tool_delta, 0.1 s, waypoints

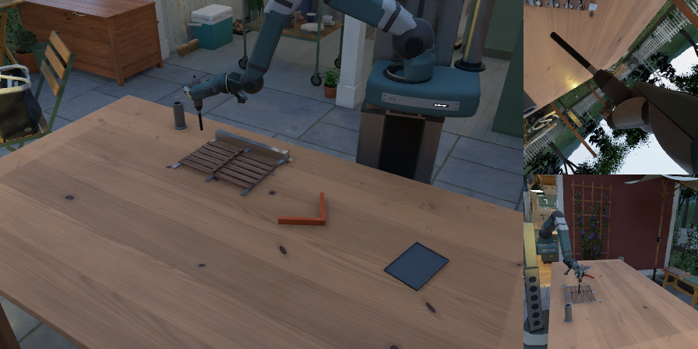R -258 648 1515, -67 2 74, -72 19 -66, 0, tips 35 63 103, 20 37 68, 5 35 70. Base. Camera 880, -1 55 83, 100 1 0

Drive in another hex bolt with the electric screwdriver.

R524437519511509510500t500501499i501508490m501507485 B500500500
